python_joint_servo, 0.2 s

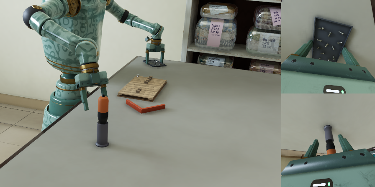R joints 21 89 -29 77 91 -60 56, 438 -709 127, 33 -32 -89, 70 71 0, 66. L joints 23 64 -31 107 92 -100 12, 400 400 14, 0 0 -100, 74 67 0, 96. Torso joints 290. Base. Camera 902 -1881 643, -23 91 -34, 96 27 6
right.servo_j([0.375, 1.551, -0.511, 1.346, 1.589, -1.041, 0.979])
right.gripper.move(0.066)
left.servo_j([0.394, 1.116, -0.536, 1.870, 1.605, -1.752, 0.207])
left.gripper.move(0.096)
torso.move(0.290)
base.move(0.000, 0.000, 0.000)

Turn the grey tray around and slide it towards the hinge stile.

right.servo_j([0.374, 1.551, -0.512, 1.344, 1.589, -1.038, 0.976])
left.servo_j([0.419, 1.102, -0.552, 1.881, 1.612, -1.782, 0.109])
left.gripper.move(0.086)
